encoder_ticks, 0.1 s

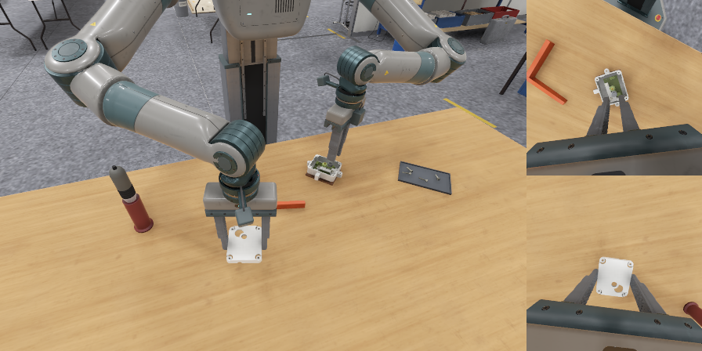R joints 68 36 -81 83 -107 84 -115, 666 -245 72, 0 0 -100, -31 -95 0, 74. L joints 56 28 -75 118 63 -100 116, 470 84 87, -2 -1 -100, -54 84 0, 22. Torso joints 757. Base. Camera 994 -313 589, -69 23 -69, 32 95 0
2820,2460,1128,2998,825,3000,742,74,2686,2369,1190,3388,2766,906,3366,22,757,0,0,2048

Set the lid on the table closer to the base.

2829,2392,1111,2990,821,3001,678,64,2686,2370,1190,3388,2766,906,3366,21,757,0,0,2048
